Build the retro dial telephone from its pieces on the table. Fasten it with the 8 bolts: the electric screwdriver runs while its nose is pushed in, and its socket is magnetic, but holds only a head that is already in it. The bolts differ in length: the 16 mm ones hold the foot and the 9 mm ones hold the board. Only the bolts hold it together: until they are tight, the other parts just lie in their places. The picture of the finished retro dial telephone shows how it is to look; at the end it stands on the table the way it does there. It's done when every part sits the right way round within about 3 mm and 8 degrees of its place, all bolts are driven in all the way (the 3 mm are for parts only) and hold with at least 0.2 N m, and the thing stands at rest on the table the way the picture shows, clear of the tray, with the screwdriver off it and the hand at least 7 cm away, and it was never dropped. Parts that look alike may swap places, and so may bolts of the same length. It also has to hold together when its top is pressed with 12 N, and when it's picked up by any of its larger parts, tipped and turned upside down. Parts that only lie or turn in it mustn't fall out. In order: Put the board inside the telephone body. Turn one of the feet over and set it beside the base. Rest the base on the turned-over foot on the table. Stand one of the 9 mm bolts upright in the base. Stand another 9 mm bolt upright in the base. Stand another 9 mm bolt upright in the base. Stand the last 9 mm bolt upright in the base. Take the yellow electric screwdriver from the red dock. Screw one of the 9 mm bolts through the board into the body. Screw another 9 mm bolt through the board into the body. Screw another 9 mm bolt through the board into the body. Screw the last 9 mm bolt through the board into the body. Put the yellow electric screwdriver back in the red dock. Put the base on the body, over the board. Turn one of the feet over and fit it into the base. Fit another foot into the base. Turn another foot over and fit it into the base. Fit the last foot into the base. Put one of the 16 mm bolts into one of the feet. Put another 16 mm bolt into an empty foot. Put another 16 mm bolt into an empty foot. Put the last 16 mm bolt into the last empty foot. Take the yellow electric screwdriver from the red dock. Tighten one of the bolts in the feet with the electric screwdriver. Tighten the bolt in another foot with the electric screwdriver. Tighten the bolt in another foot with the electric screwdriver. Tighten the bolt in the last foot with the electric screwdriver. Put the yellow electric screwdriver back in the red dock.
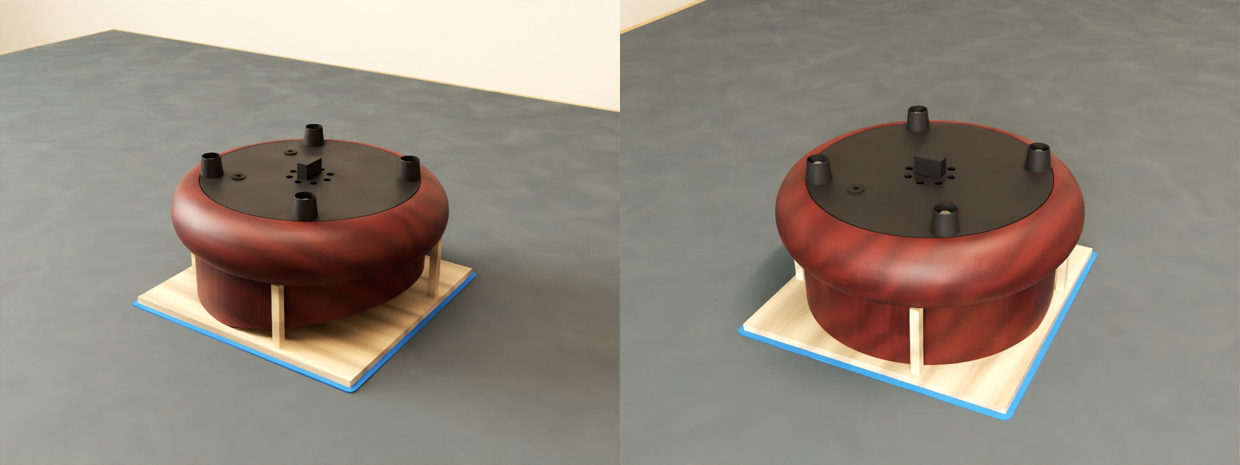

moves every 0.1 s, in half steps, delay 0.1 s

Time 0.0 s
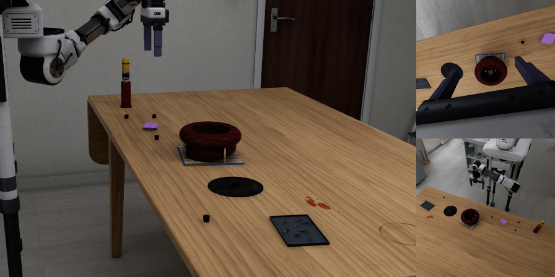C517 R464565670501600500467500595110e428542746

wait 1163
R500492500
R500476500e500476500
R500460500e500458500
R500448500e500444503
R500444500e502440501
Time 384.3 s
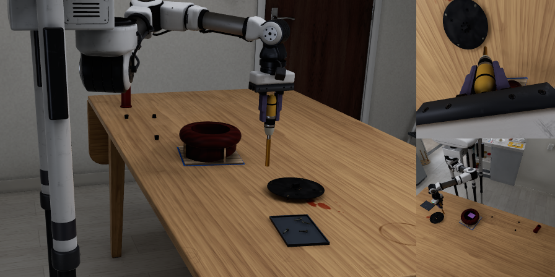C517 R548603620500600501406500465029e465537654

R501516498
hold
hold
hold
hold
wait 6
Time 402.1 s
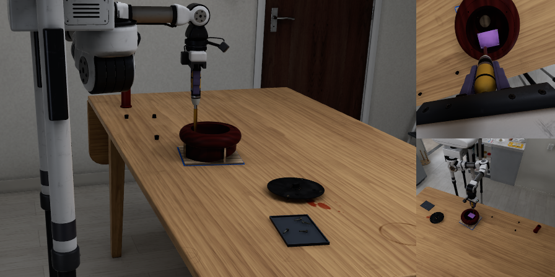C517 R495597684500600500517500401029e412539649

hold
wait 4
R500500506
R499502510
R498504514
R497506516
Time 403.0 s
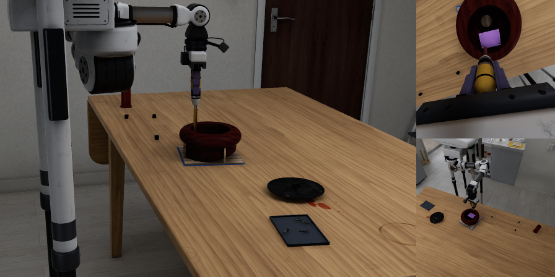C517 R495597686500600500517500401029e413540649

R498506511
R500504506
hold
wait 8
R500500497
hold
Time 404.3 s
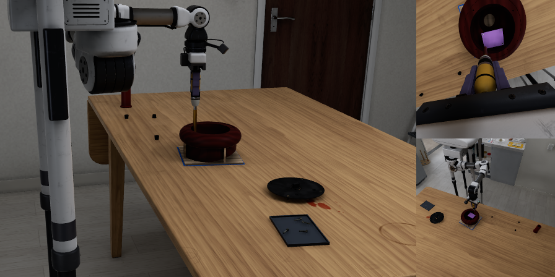C517 R495598688500600500517500401029e413540649

R498498499
hold
R500498500
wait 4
R500500500
R499502502
R499504502
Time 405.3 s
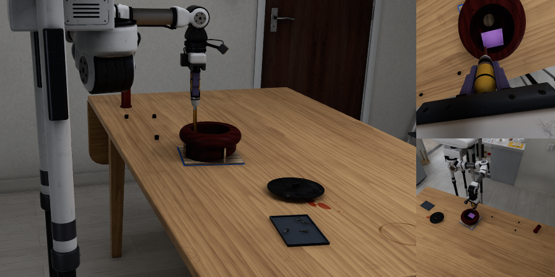C517 R495599688500600500517500401029e413540649

R497504500
R498506499
R500506500
R500498500
hold
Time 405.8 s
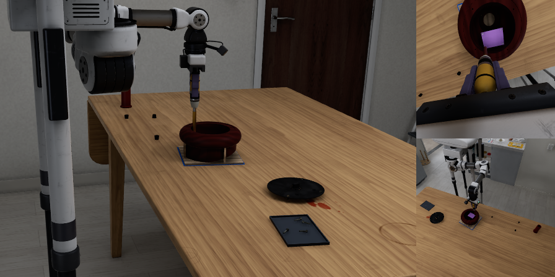C517 R494600688500600500517500401029e412541649

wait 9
R500500500
R500502500
hold
hold
R503502500
hold
hold
R500500500
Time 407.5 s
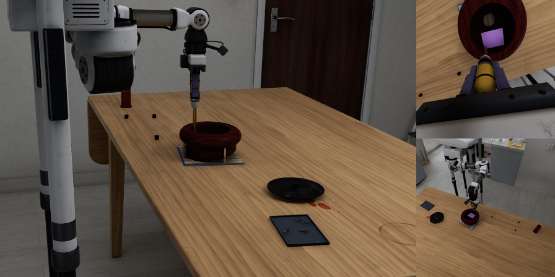C517 R495600688500600500517500401029e413541649

hold
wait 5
Re500490497
hold
hold
hold
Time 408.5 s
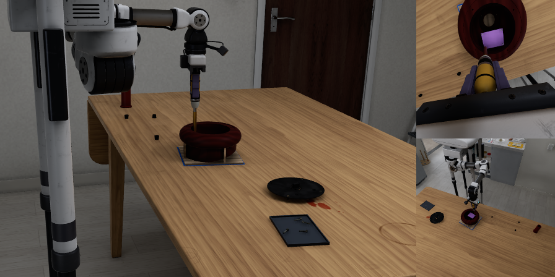C517 R495600688500600500517500401029e413540649

R499500502
R499502502
R499504502
R499508502
hold
R497508500
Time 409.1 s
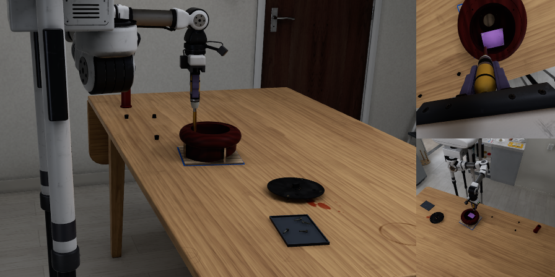C517 R495600688500600500517500401029e413540649

R498508499
hold
hold
hold
R500508500
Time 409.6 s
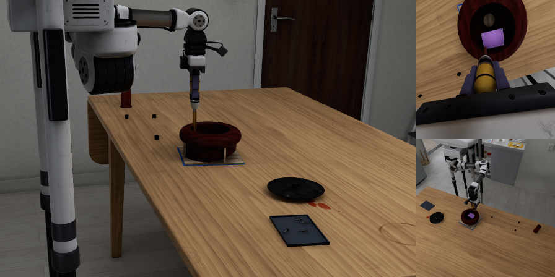C517 R495600688500600500517500401029e412540649

hold
hold
hold
hold
R499508502
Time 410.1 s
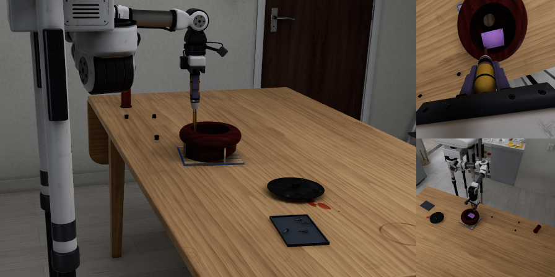C517 R495601688500600500517500401029e413540649

hold
R500508500
R500508500
hold
hold
